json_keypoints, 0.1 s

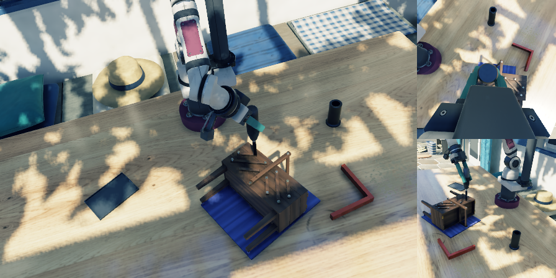R 329 92 244, -23 48 -85, 90 44 0, 32. Camera 971 -83 947, -67 5 -74, 24 96 -14
{"arm": {"points": [356.9, 34.9, 346.0, 305.6, 80.7, 244.3, 352.2, 103.4, 244.3]}}

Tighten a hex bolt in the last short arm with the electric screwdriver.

{"arm": {"points": [356.7, 35.2, 344.0, 319.8, 87.5, 242.0, 337.8, 96.3, 241.9]}}
